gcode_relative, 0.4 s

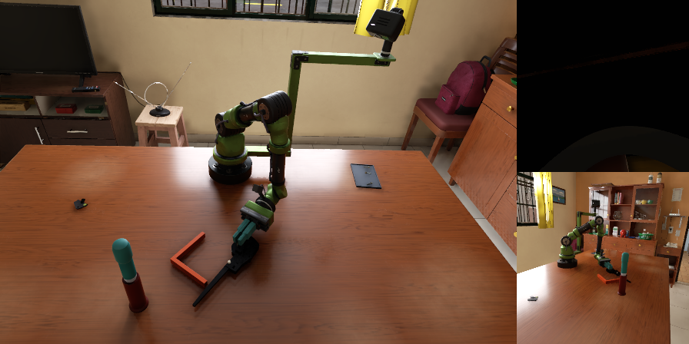R 386 34 47, 80 -58 -17, 59 81 0, 8. Camera 1037 26 797, -79 7 -61, 4 100 5

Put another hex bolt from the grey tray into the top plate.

G91 G1 X0.5 Y0.8 Z-6.8 A-0.1 B0.0 C0.4 S0.1
